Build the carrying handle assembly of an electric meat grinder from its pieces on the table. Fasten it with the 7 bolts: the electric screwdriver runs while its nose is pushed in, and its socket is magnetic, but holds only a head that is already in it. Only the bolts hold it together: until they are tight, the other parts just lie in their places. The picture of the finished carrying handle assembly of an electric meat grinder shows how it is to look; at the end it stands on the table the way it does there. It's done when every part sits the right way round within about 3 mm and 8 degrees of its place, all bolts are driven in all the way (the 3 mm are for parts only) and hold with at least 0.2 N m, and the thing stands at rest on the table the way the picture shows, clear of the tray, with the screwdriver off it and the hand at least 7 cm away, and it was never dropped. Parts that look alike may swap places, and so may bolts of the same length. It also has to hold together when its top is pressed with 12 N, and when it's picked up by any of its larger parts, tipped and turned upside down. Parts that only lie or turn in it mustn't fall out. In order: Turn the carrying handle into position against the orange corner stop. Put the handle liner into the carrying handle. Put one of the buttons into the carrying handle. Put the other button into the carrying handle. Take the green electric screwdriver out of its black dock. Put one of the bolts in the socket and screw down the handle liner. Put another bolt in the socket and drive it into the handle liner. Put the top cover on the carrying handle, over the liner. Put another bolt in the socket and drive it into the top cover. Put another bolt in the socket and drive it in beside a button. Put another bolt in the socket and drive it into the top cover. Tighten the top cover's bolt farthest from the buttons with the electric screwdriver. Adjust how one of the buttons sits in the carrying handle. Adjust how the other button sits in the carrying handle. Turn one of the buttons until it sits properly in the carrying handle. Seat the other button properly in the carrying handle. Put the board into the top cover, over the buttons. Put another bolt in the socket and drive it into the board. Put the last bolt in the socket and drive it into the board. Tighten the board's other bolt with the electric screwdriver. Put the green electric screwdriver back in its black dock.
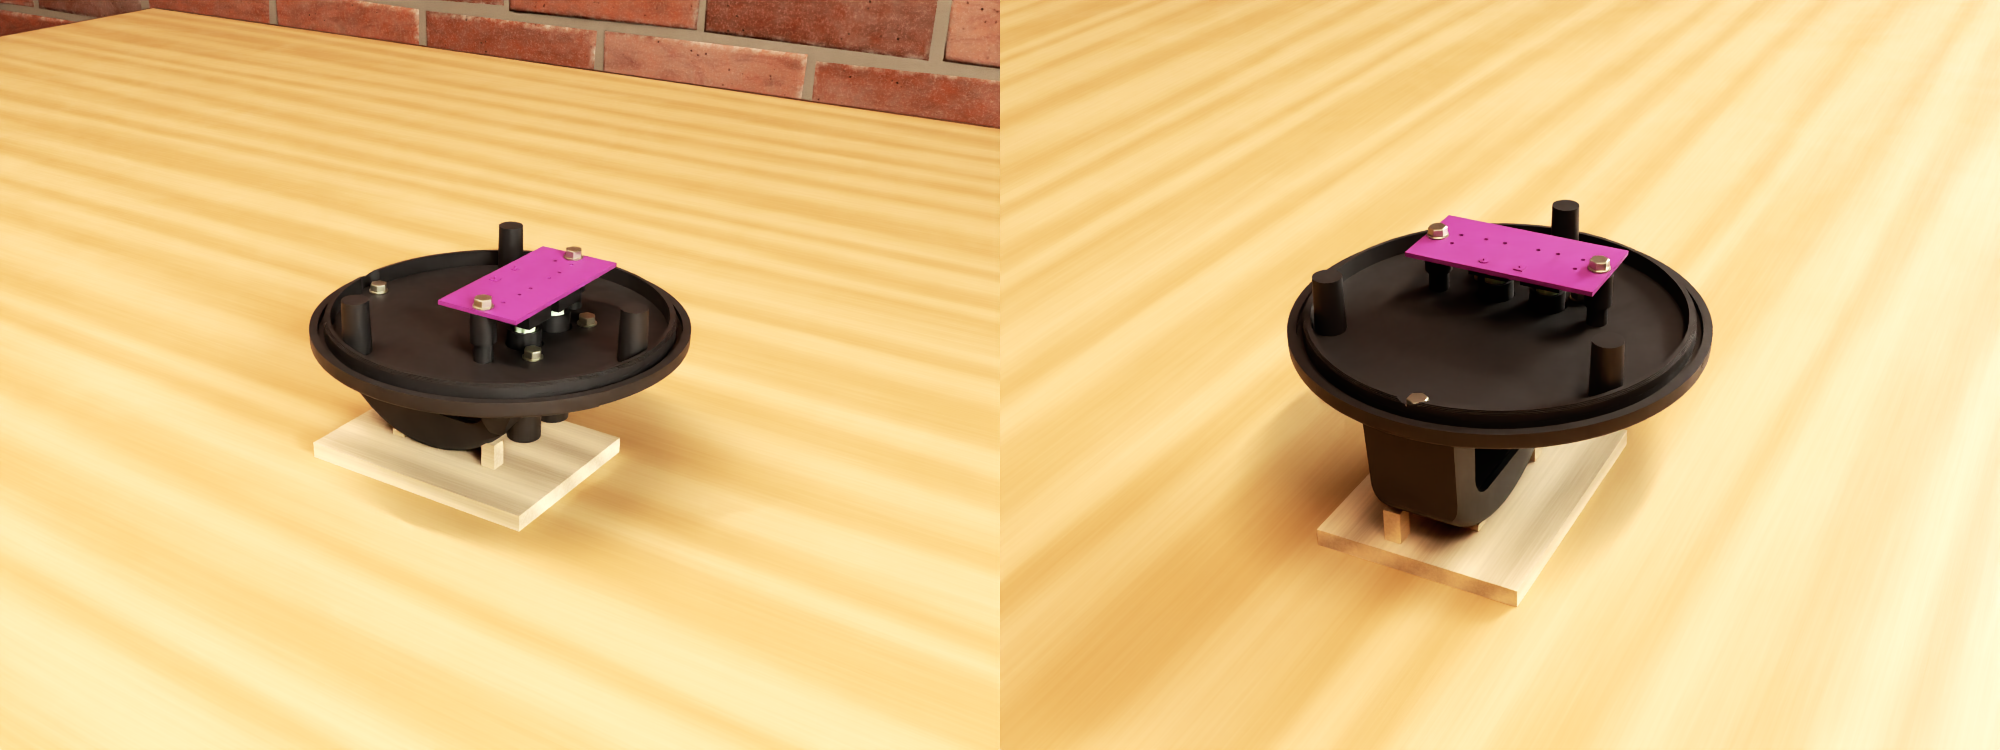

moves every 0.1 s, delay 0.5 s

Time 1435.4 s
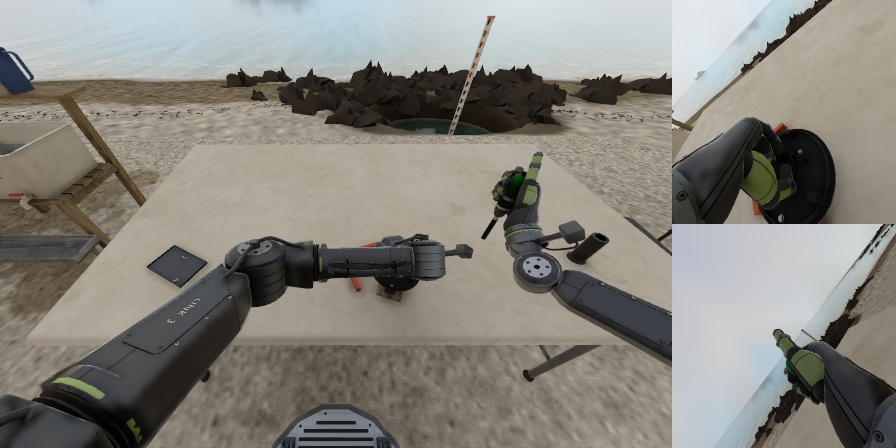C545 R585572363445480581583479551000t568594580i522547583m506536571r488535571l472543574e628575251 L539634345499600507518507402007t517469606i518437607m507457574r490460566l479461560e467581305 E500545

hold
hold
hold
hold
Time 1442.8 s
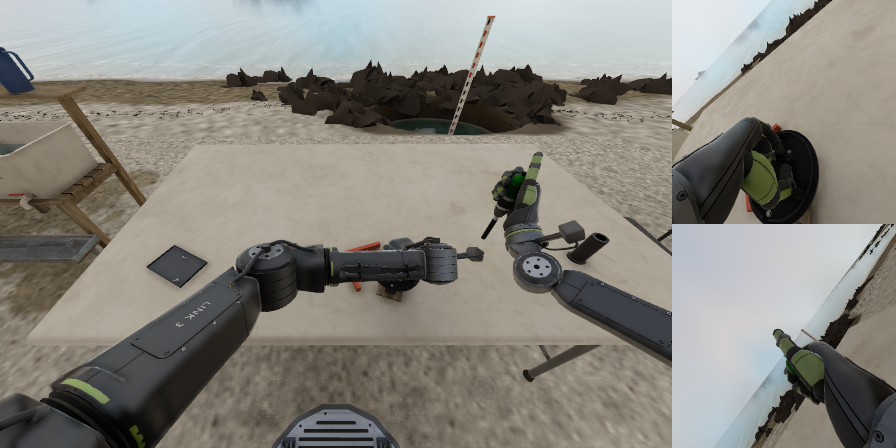C545 R585572363445480581583479551000t568594580i522547583m506536571r488535571l472543574e628575251 L543634343499600507518507402008t517469606i518436608m507457574r490460566l479461560e472581303 E500545

hold
hold
hold
hold
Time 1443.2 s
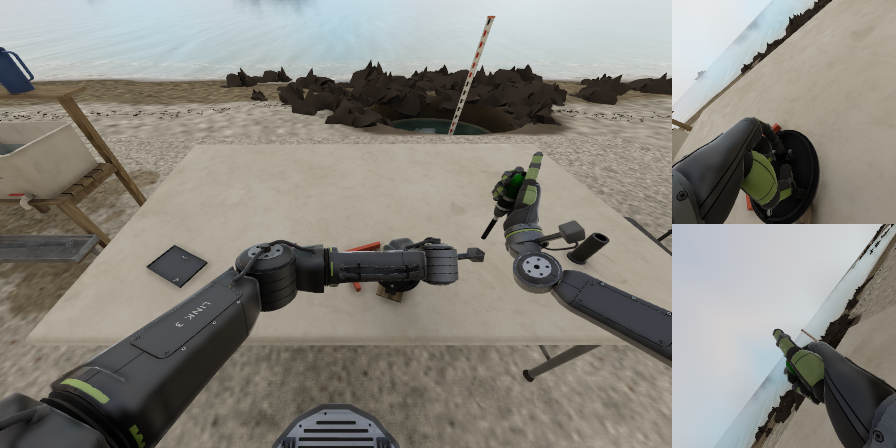C545 R585572363445480581583479551000t568594580i522547583m506536571r488535571l472543574e628575251 L543634343499600507518507402008t517469606i518436608m507457574r490460566l479461560e472581303 E500545

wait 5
Li500501500
L499499499
hold
hold
hold
Li500501499
hold
hold
hold
Li500501500
hold
hold
hold
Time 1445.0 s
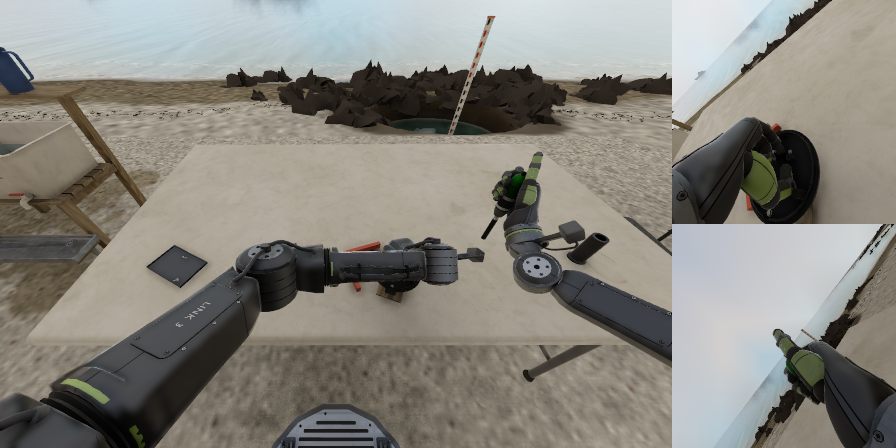C545 R585572363445480581583479551000t568594580i522547583m506536571r488535571l472543574e628575251 L543634343499600507518507402007t517469606i518437607m507457574r490460566l479461560e472581303 E500545

hold
hold
L498499500
hold
hold
L499498500i500499500
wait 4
